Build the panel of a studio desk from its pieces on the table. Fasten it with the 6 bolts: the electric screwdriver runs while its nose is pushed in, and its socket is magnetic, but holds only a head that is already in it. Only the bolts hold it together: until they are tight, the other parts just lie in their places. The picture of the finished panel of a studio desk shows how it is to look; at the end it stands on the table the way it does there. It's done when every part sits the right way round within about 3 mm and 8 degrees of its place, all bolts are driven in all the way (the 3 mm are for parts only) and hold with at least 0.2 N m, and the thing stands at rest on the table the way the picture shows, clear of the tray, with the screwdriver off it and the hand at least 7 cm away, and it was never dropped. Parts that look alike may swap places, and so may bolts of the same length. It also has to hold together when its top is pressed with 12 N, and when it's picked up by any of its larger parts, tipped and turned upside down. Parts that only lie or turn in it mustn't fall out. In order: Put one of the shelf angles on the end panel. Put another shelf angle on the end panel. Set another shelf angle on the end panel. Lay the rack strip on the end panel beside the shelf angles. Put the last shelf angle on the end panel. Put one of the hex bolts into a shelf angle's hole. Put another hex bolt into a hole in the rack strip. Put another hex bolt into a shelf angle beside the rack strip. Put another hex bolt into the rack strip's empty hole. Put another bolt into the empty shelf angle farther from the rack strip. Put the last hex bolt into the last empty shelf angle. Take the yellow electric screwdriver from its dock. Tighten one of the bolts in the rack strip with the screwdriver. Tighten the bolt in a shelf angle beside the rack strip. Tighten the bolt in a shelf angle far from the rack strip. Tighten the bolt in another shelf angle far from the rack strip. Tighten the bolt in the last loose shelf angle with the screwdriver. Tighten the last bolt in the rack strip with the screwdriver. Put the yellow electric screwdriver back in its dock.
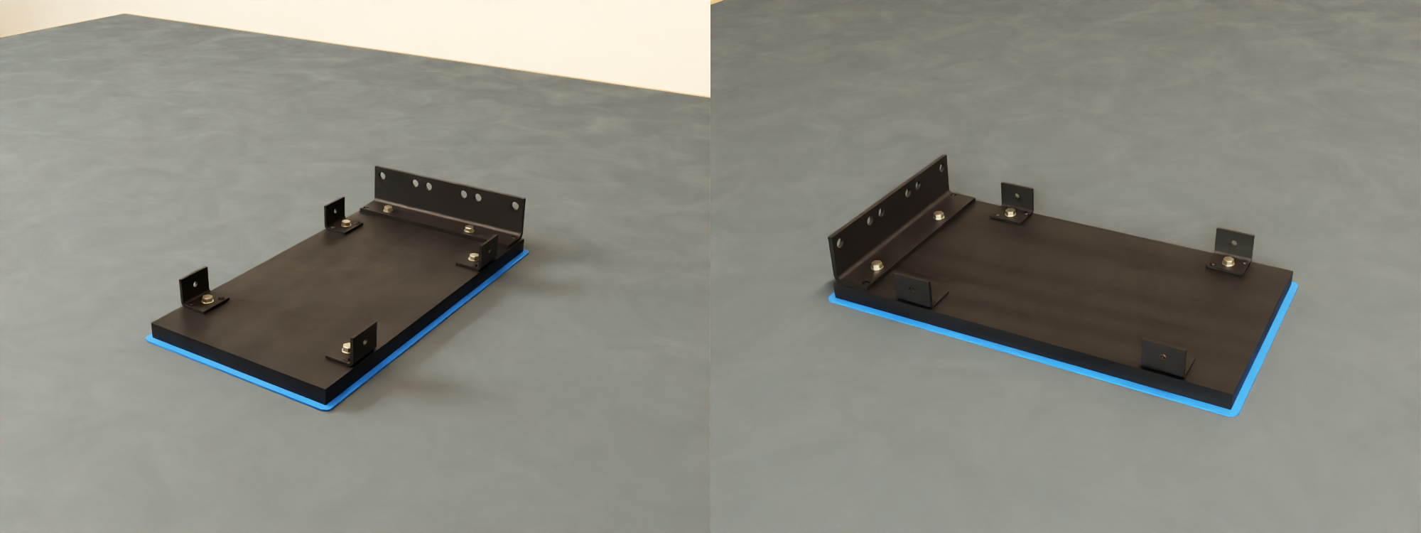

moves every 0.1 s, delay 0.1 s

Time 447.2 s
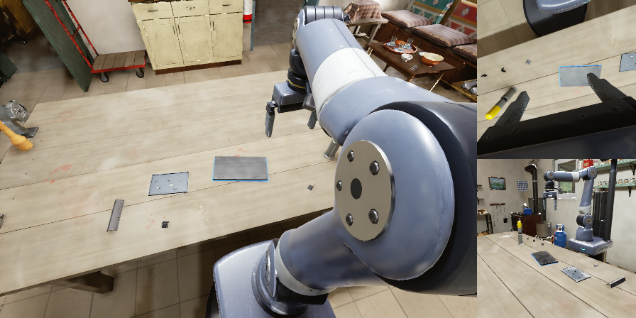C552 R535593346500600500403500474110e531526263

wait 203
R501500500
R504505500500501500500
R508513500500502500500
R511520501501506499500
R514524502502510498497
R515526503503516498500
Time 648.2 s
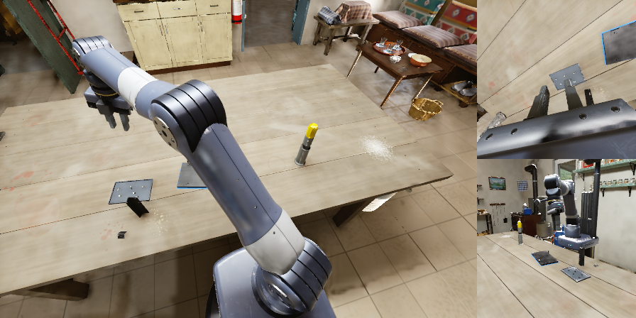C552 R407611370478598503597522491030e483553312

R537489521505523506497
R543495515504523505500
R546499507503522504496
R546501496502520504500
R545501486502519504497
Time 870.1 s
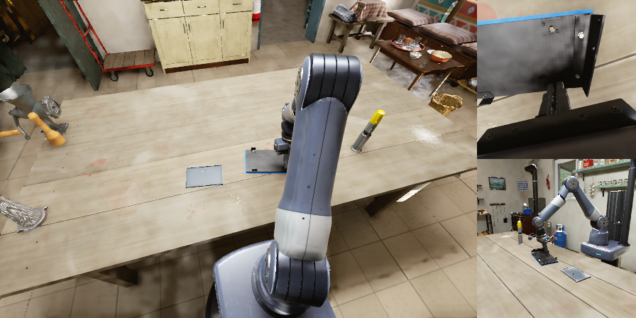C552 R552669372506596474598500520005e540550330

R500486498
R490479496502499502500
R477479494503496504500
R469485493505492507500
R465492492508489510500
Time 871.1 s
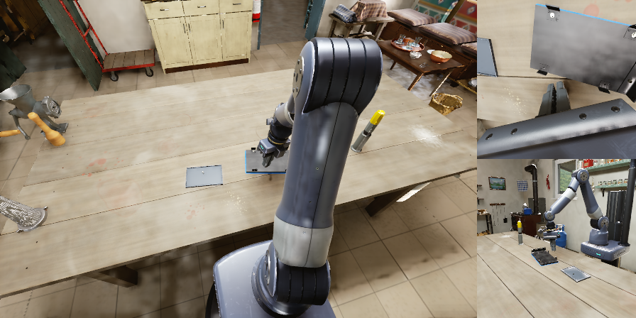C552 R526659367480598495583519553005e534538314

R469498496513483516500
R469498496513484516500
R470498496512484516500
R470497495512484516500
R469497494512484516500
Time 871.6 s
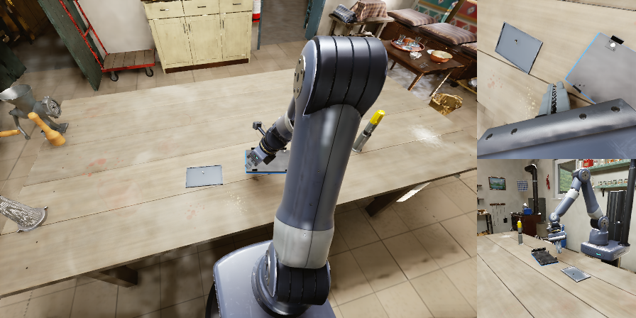C552 R509658365452587507555524580005e534537312

R468498493512484516500
R467499492513483516500
R467500491513483516500
R467500491512483516500
R468502492511485515500
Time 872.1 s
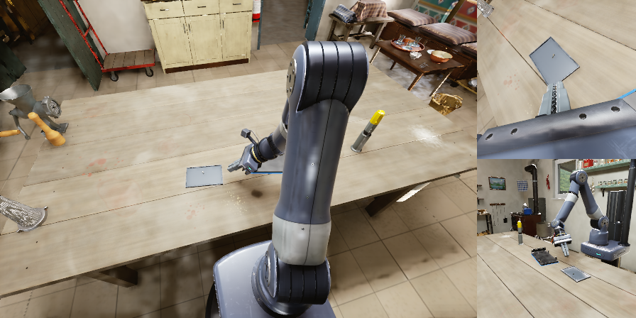C552 R493657361429570507524516596005e533541319

R470504493510487513500
R475509494508489510500
R479515494506492508500
R484519494504495505500
R488520495502497503500
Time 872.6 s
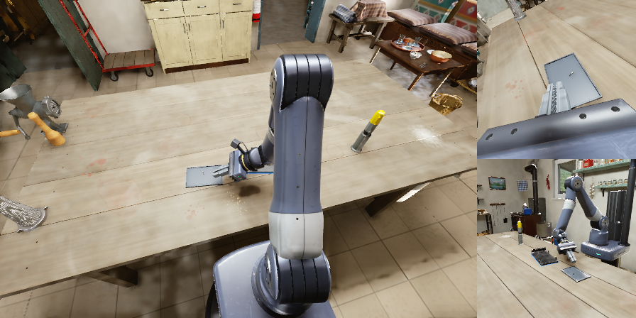C552 R477663357414552498499501600005e529551331

R494518497
R498515499500500500514
R500508499500500500509
R500502499
hold
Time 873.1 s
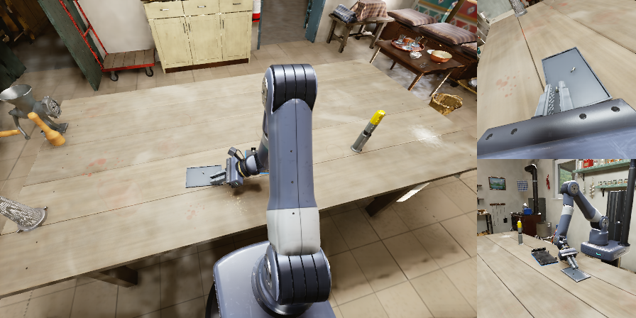C552 R474670356413550498497500600013e526559338

R501500497500500499503
R500496498
R500491498499500500515
R500486498
R501485499500499500523
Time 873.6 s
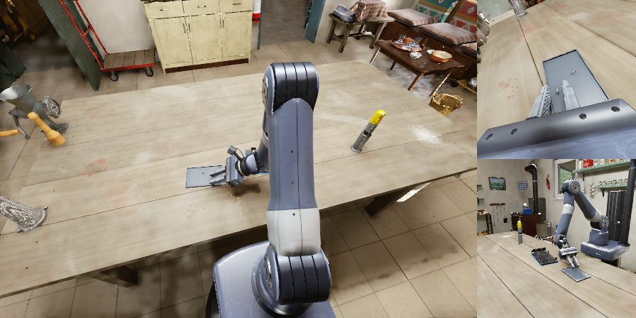C552 R474668356413550498498500600029e526557337

R500486499
R500487500500500500521
R500490499
R500493499
hold
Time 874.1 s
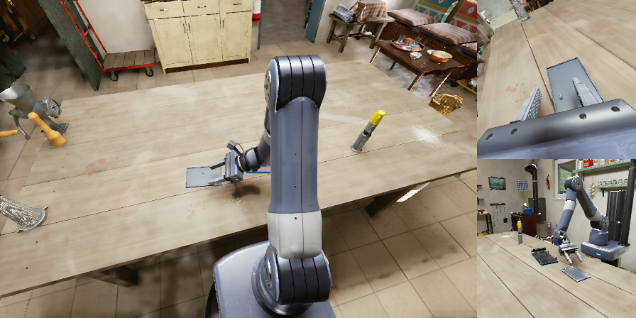C552 R474661356414550497497500600060e527552332

hold
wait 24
R501499500
R502499500 B500501500
R503499500 B500503500
R503500501 B500504500
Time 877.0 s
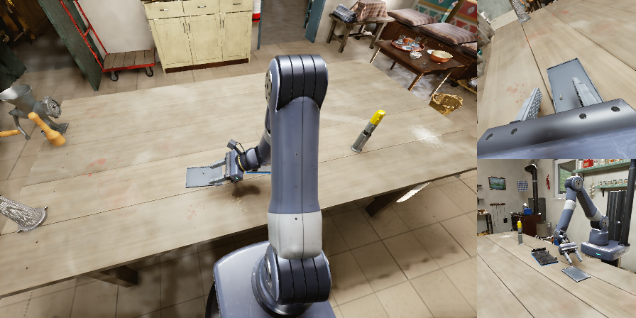C552 R474661356414550497497500600060e527551331

R504500501 B500504500
R506500501 B500505500
R507499501 B500506500
R506499501 B500507500
R507499502 B500508500
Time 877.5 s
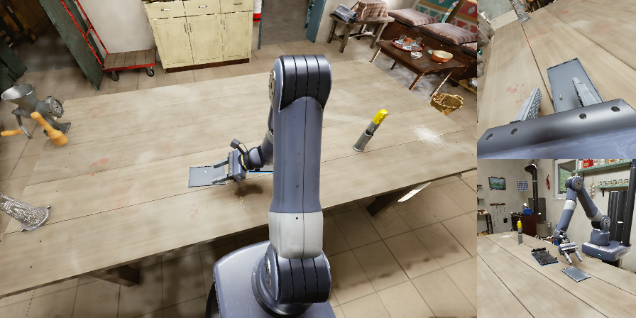C552 R477661357414550497497500600060e529551332

R508500502 B499508500
R510500502 B499509500
R511499502 B500510500
R511499503 B500511500
R511500503 B500512500
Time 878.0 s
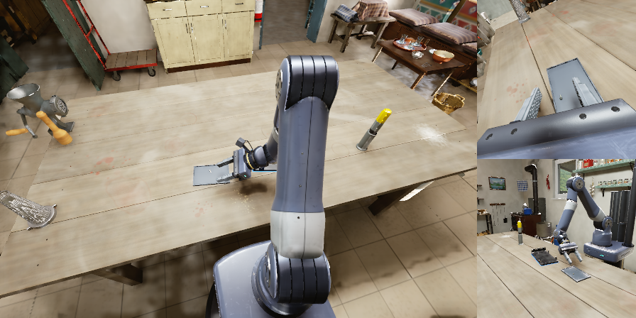C552 R482661359414550497497500600060e532552332

R512500503 B500513500
R513500503 B500513500
R513499503 B499513500
R514499503 B499514500
R514500503 B500515500
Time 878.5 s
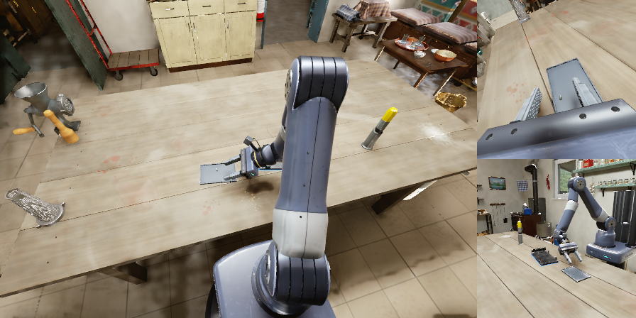C552 R488661361414550497497500600060e537552332

R514500504 B500515500
R516500504 B499516500
R516499504 B499516500
R515499504 B500516500
R516500504 B500516500
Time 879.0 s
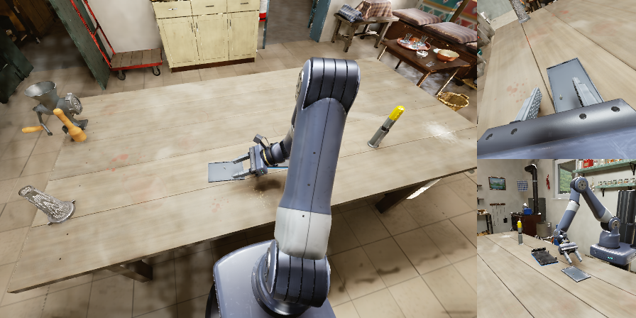C552 R497661363414550497497500600060e543553333

R517500504 B500517500
R516499504 B499517500
R516499505 B499517500
R517500504 B500517500
R517500504 B500518500
